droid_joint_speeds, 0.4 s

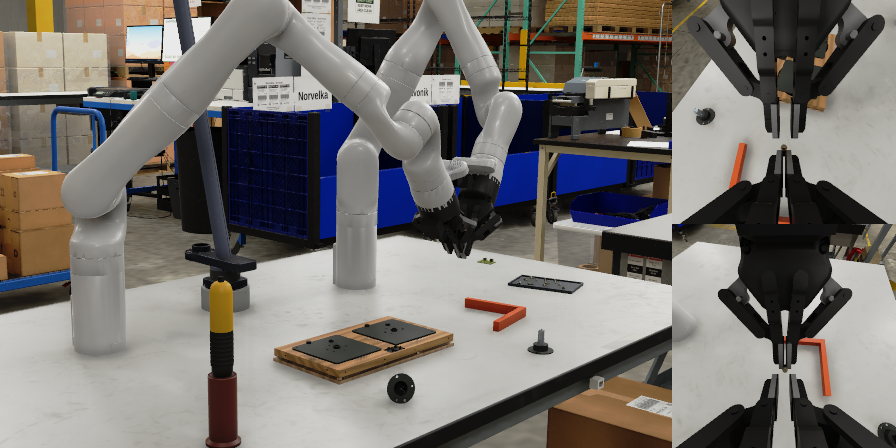R joints 42 44 -1 84 -56 45 -78, 407 231 924, -18 65 -74, 97 26 0, 12. L joints -45 26 -27 128 -40 40 129, 394 285 910, 15 -57 -81, -97 -26 0, 2. Camera 1469 -1156 1275, -69 70 -18, 71 71 1

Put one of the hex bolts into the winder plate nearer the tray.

[0.01, 0.03, -0.01, -0.01, -0.01, -0.03, 0.01, 0.86, 0.00, 0.00, 0.00, 0.00, 0.00, 0.00, 0.00, 1.00]
